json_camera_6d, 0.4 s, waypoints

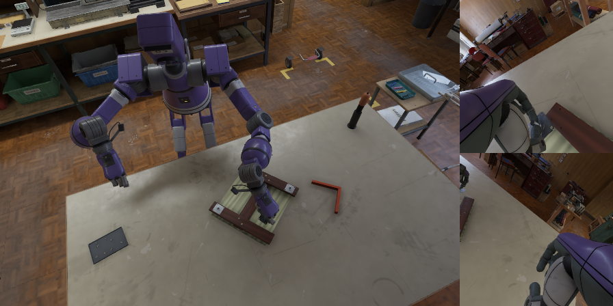R -387 102 993, 5 61 79, 44 70 -56, 11, tips 18 29 106, 18 66 108, 6 43 74, -10 40 66. L 144 262 1080, 7 61 79, -62 -59 51, 0, tips 18 -36 106, 19 -56 108, 7 -45 63, -10 -43 56. Base. Camera 1119, -5 -61 -79
{"right": {"position": [-0.387, 0.102, 0.993], "rotation": [0.896, -0.377, 0.234, 0.441, 0.699, -0.563], "gripper": 0.011, "thumb": [0.018, 0.029, 0.106], "index": [0.018, 0.066, 0.108], "middle": [0.006, 0.043, 0.074], "ring": [-0.010, 0.040, 0.066]}, "left": {"position": [0.144, 0.262, 1.080], "rotation": [-0.777, 0.531, -0.338, -0.625, -0.589, 0.513], "gripper": 0.000, "thumb": [0.018, -0.036, 0.106], "index": [0.019, -0.056, 0.108], "middle": [0.007, -0.045, 0.063], "ring": [-0.010, -0.043, 0.056]}, "base": [0.000, 0.000, 0.000]}

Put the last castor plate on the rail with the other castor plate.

{"right": {"position": [-0.386, 0.103, 0.994], "rotation": [0.896, -0.378, 0.233, 0.441, 0.699, -0.563], "gripper": 0.010, "thumb": [0.018, 0.029, 0.106], "index": [0.018, 0.064, 0.108], "middle": [0.006, 0.043, 0.074], "ring": [-0.010, 0.040, 0.065]}, "left": {"position": [0.164, 0.298, 1.098], "rotation": [-0.708, 0.590, -0.388, -0.702, -0.524, 0.482], "gripper": 0.000, "thumb": [0.018, -0.039, 0.105], "index": [0.020, -0.053, 0.106], "middle": [0.007, -0.044, 0.063], "ring": [-0.010, -0.043, 0.056]}, "base": [0.000, 0.000, 0.001]}
